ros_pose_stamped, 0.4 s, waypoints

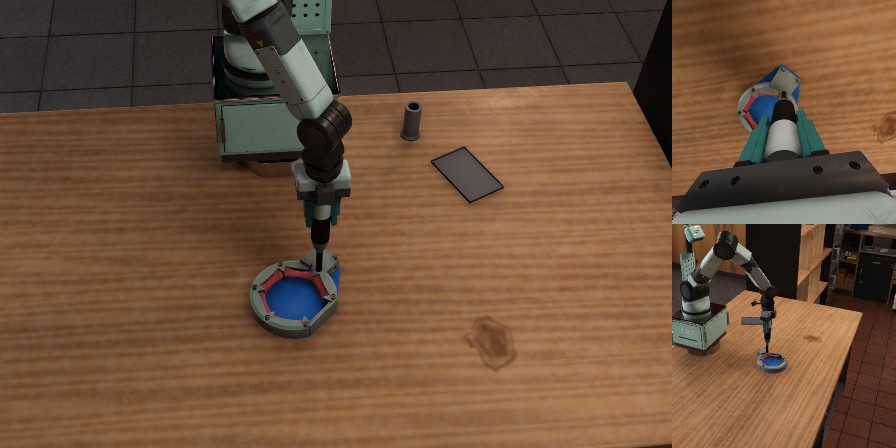R 384 57 186, 1 0 -100, -1 100 0, 36. Camera 1486 -98 1429, -65 11 -75, 12 99 4
pose: {position: {x: 0.3842, y: 0.0573, z: 0.1863}, orientation: {x: -0.007, y: 1.000, z: -0.001, w: 0.007}}
gripper: {position: 0.0358}

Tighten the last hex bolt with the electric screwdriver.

pose: {position: {x: 0.3839, y: 0.0561, z: 0.1836}, orientation: {x: -0.007, y: 1.000, z: 0.000, w: 0.007}}
gripper: {position: 0.0257}
